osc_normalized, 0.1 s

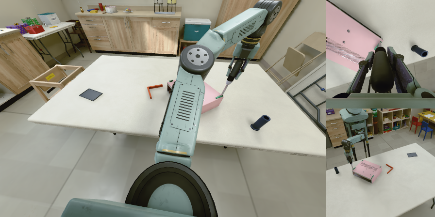R 802 -291 260, -1 -2 -100, -35 -94 3, 32. Base. Camera 233 11 574, 65 9 -75, 13 -99 0

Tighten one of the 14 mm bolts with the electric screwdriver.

[0.002, 0.001, -0.006, 0.000, 0.000, 0.000, 1.00, 0.000, 0.000, 0.000]
